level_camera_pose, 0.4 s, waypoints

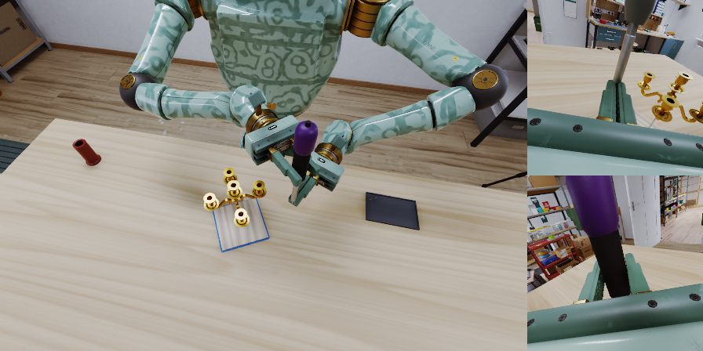R 75 375 265, 53 0 -85, -85 -1 -53, 29. L 73 502 285, -60 11 -79, -80 0 61, 2. Base. Camera 690, 0 82 57, 100 0 0
R519594316553500415415499447029 L518626321440511421420500561002 B500500500

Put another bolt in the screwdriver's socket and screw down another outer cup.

R519593316553501415415500447001 L518625321440510421420499560016
